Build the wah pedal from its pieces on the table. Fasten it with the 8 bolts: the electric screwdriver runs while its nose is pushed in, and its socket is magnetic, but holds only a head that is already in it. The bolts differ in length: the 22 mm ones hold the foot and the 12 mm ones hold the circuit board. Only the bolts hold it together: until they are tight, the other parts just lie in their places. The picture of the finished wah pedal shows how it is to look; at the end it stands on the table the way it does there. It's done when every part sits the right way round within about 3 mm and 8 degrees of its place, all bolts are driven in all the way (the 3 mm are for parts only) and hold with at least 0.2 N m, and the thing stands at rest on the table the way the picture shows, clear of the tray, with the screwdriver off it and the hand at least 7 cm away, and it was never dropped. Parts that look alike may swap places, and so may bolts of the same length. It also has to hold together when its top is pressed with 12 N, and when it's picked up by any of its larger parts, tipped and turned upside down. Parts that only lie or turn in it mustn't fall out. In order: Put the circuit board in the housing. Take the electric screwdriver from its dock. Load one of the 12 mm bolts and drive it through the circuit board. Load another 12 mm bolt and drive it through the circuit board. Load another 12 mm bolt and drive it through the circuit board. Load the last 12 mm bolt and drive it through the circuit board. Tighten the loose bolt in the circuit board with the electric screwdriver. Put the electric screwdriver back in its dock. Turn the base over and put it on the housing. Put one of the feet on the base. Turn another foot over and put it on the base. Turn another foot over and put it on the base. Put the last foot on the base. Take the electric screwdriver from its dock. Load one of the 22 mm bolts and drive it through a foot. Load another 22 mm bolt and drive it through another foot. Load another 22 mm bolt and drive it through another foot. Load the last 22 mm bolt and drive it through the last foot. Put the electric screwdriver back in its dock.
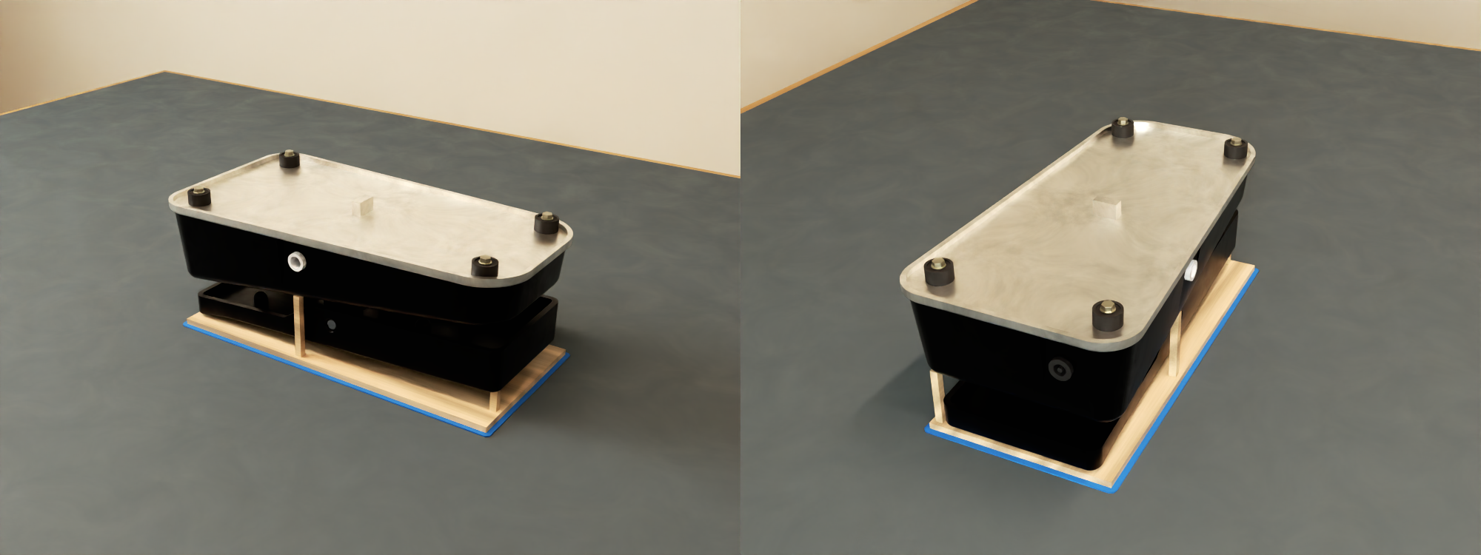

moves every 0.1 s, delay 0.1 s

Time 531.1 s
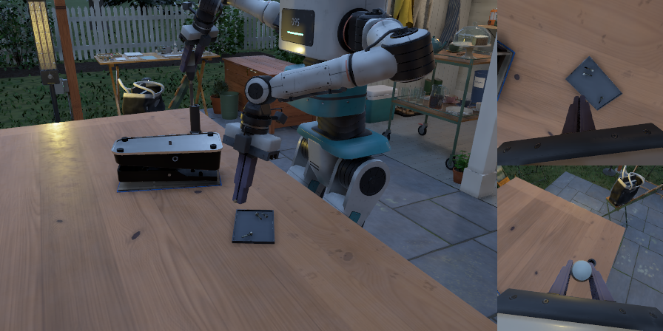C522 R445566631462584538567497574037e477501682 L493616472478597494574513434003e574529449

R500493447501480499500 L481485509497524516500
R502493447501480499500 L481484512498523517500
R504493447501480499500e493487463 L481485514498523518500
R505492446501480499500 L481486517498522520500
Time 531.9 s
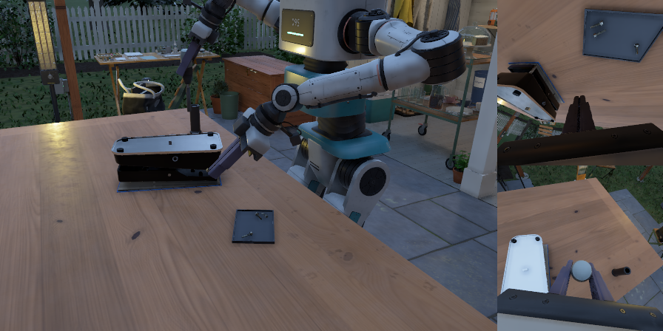C522 R447560584449585514514491599037e468491649 L476604485432571518504528404003e589530450

R506489447500482499500 L485490525498516524500
R506491455500485499500e503495474 L488491521498512521500
R506493466500488499500 L492493518499509517500
R506494472499489500500 L494494516499508514500
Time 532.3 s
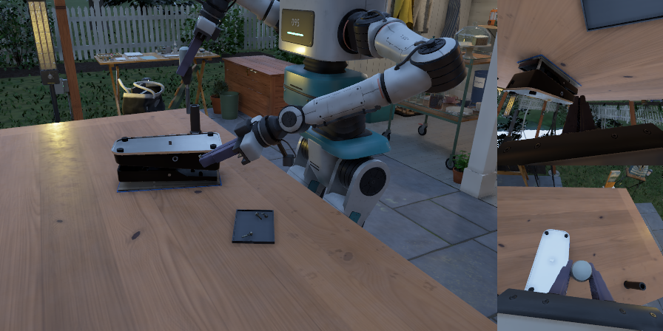C522 R450556563448586503490490599037e468490635 L471600495418547533475522406003e589533450

R506494470499489500500 L494494515499508515500
R507493459500486499500 L493493518498508519500
R511493448500482498500 L493493520497508521500
R513494446499481498500 L494494518497506520500
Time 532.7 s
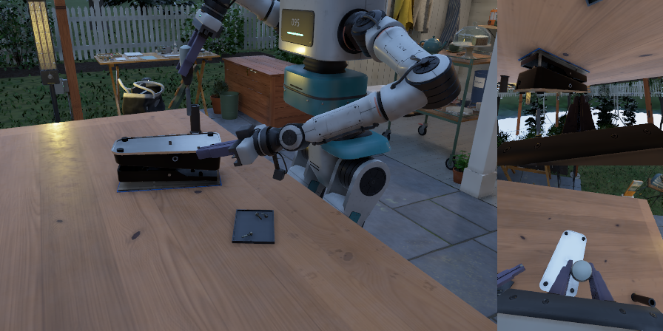C522 R453554544451587491466491594037e469490623 L468597504413523544457509410003e588544452

R513495448498480499500 L496495514498505517500
R513497448497479499500 L498498508499503509500
R514498448496478498500
R514499452496479498500
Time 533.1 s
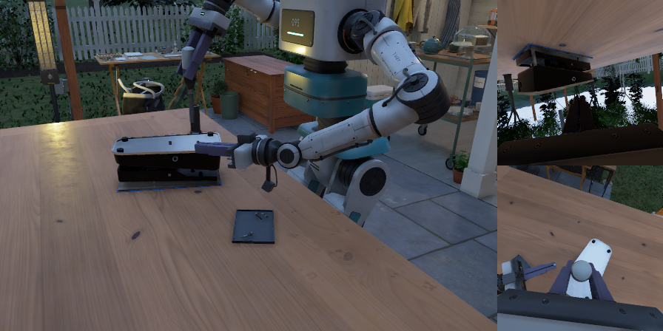C522 R458553524458587476442494582037e471493615 L466595508413510548452500412003e586549453

R514499457496480499500
R513498462496481499500
R510498470497485499500
R505498485498492500500
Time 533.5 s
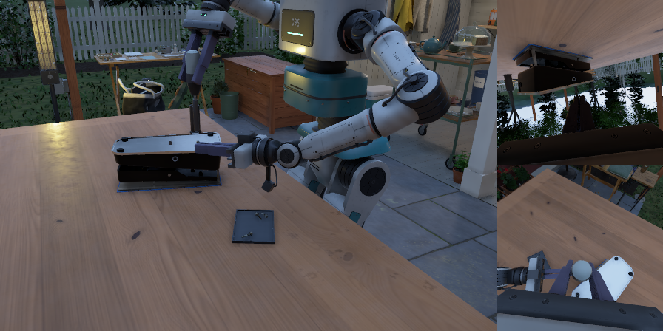C522 R464553504470587461420499560037e472499605 L466595508413511548452500412003e586549453

R501499496
hold
hold
hold
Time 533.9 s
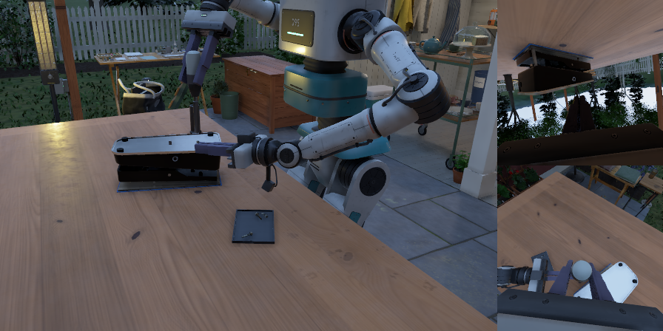C522 R464552503470586459419500558037e472499605 L466595508413511548452500412003e586549453

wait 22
R500501500
R500504500
R500508501
R500510501
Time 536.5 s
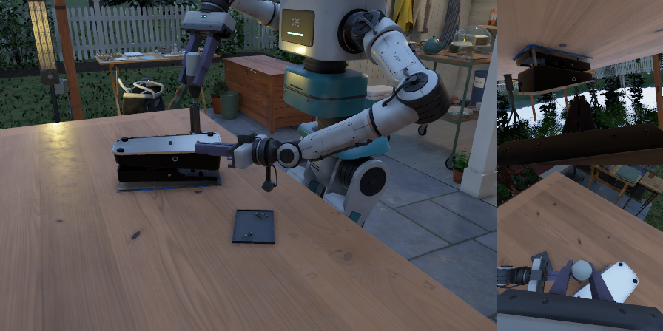C522 R464554503470586459419500558037e472500605 L466595508413511548452500412003e586549453

R500509500
R500506500 L500499500
R501504500
R501504501
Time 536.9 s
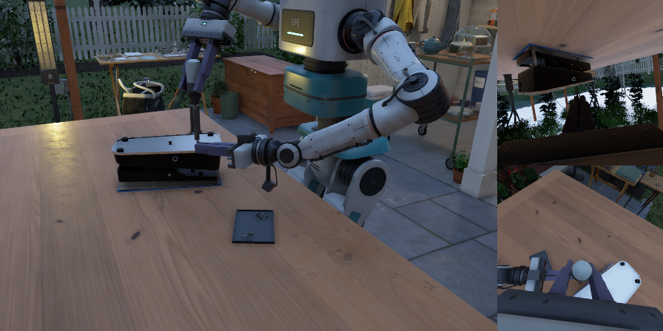C522 R464558503470586459419500558037e471501605 L466595508413511548452500412003e586549453

R501504501
R500506501
R500506500
R499505501
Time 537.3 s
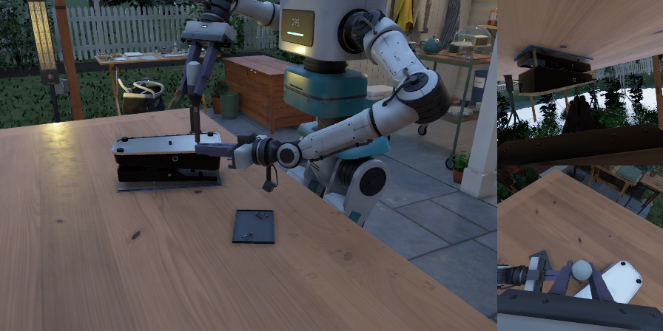C522 R464559503470586459419500558037e471502605 L467596508413512548452500412003e586549453

hold
R500503500
R500503499500500500500
R501504500
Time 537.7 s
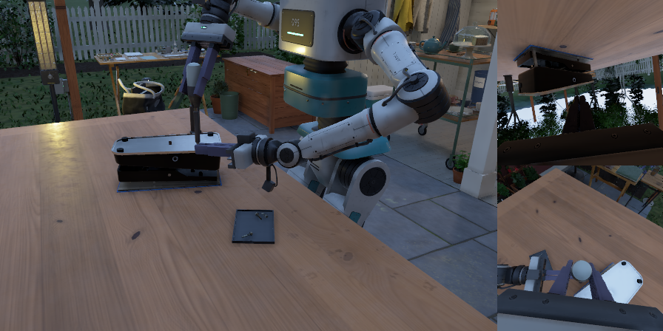C522 R464560503471586459419500558037e471503605 L466596508413512548452500412002e586549453

hold
R500504501
L500498500501500503500
R499504500 L499498500503500506500
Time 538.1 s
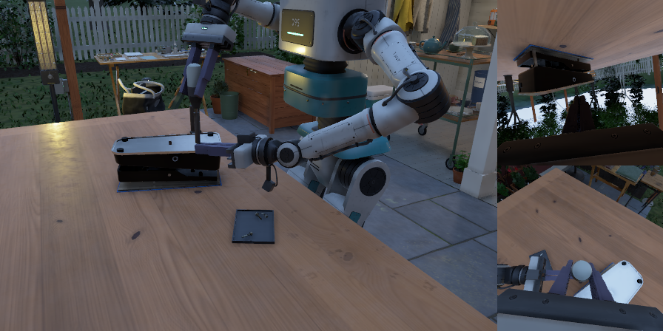C522 R464560503471586459419500558037e471503605 L466596508413512548452500412003e586549453

R500504500 L499498500504500507500
R500505501 L499498500504500507500
L500498501503500506500
hold
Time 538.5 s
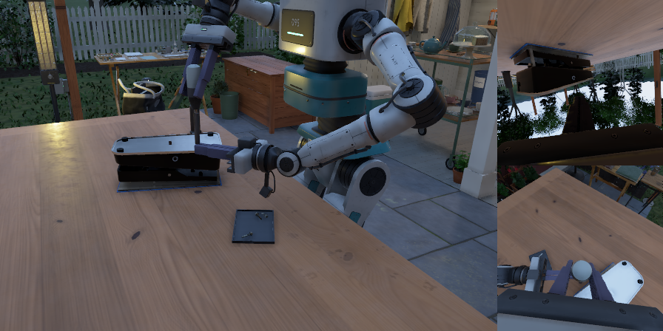C522 R464561503471586458419500558037e470503606 L466596508412503548452500412002e585552454

L500497500
hold
R500501501
R500498501
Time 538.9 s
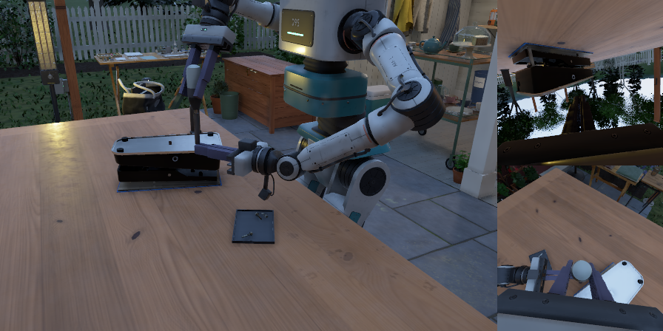C522 R464561504471586458418500558037e470503606 L466596508412500548452500412003e584553454

R501498501
hold
R501501500
hold
